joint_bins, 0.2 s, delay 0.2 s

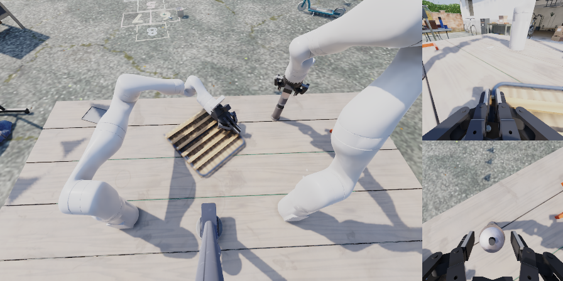R joints 16 17 16 114 17 30 135, 532 -375 206, 36 -21 -91, -51 -86 0, 63. L joints 5 91 -57 54 -7 71 113, 439 -147 45, -65 -69 -33, -73 69 0, 10. Camera -92 -3 811, 52 -2 -85, -4 -100 0

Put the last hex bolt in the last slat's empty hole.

128 130 128 128 128 126 127 67 122 117 127 145 127 121 123 31
